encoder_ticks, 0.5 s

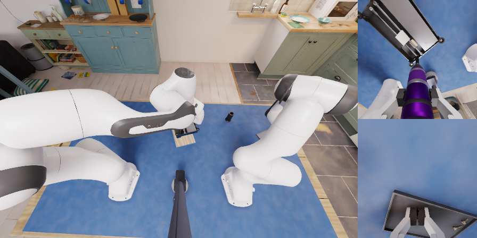R joints -18 30 -24 139 42 18 54, 361 -710 16, 0 0 -100, -72 69 0, 3. L joints 30 -25 26 139 12 65 24, 277 -3 352, -1 0 -100, -42 -91 0, 37. Camera -89 3 901, 55 2 -83, 4 -100 0
1840,2386,1774,3632,2528,2250,2662,3,2392,1762,2346,3628,2188,2786,2323,37

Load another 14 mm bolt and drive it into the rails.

1865,2262,1737,3684,2480,2350,2666,6,2392,1748,2337,3596,2186,2831,2321,0
